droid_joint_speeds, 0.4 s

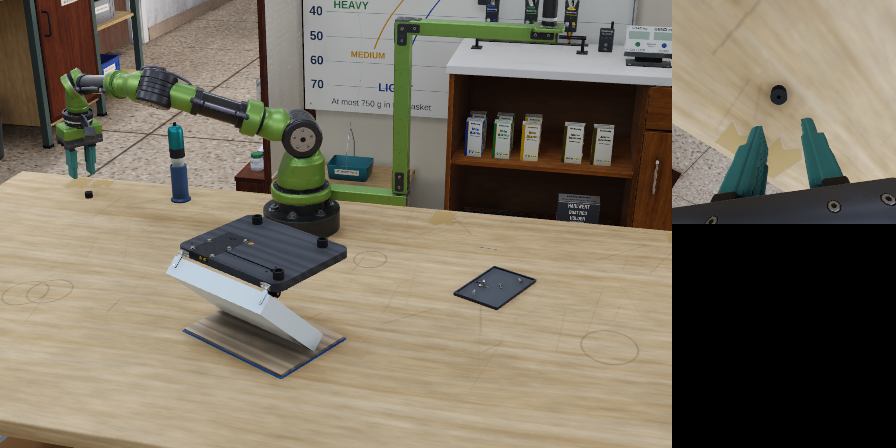R joints 64 68 -66 66 34 86 -23, -54 -566 64, -7 -10 -99, 82 -57 0, 34. Camera 1824 575 840, -88 -24 -40, -26 97 -1

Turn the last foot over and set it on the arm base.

[0.01, 0.01, 0.01, -0.01, 0.00, -0.02, 0.01, 0.63]
